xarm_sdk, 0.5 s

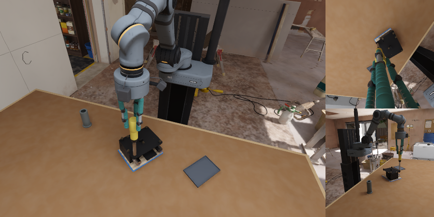R 594 -57 274, 1 0 -100, -46 -89 0, 34. Base. Camera 998 124 704, -76 -16 -63, -26 96 8
arm.set_servo_cartesian([594.3, -57.3, 274.5, -179.8, -0.4, -27.4])
arm.set_gripper_position(226)
base.move(0.0, 0.0, 0.0)

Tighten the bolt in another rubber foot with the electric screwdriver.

arm.set_servo_cartesian([593.9, -57.8, 271.4, -179.8, -0.4, -27.5])
arm.set_gripper_position(0)
base.move(0.0, -0.2, 0.0)
